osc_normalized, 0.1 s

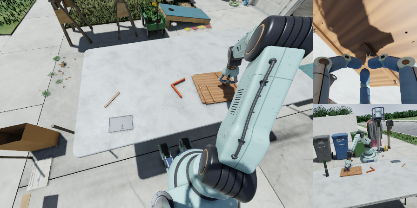R 410 -435 53, -6 -35 -93, 94 30 -18, 12, tips 0 -14 133, 12 7 133, -12 7 133. Base. Head -14 62. Camera 41 194 650, 46 -11 -88, -24 -97 0

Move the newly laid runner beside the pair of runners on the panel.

[0.003, 0.000, 0.000, 0.005, -0.008, -0.021, 0.80, 0.000, -0.006, 0.000, 0.000, 0.000, 0.000, -0.006, -0.001, 0.000, 0.000, 0.000, 0.000, 0.000, 0.000]
